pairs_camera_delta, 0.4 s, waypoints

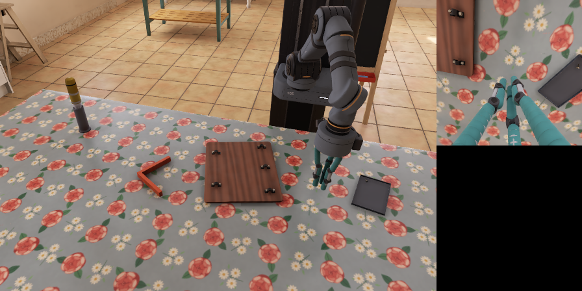R 312 113 1014, -4 80 60, 60 -46 65, 14. Base. Camera 766, -1 -80 -60

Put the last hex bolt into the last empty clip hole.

position x=+39 y=-5 z=+12 rotation rx=-1.1 ry=+27.0 rz=+19.6 | base forward=+0 left=+0 turn_left=+0.0
